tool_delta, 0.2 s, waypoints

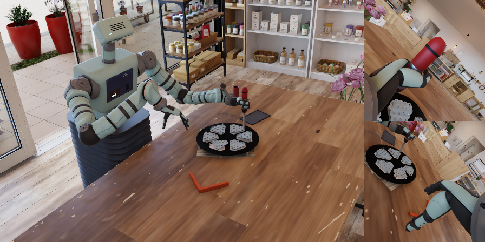R -83 790 1396, 1 100 0, 100 -1 -3, 81, tips 13 -11 103, 18 87 105, 3 89 105. L 253 828 1606, 6 0 -100, -99 -9 -6, 0, tips 29 -53 86, 17 -30 58, 5 -30 57. Base. Camera 1007, -3 48 88, 100 7 0

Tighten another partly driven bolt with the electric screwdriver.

R500500500t500500500i500501499m500500500 L497500500500501500500t500499499i502492489m500492491 B500500500
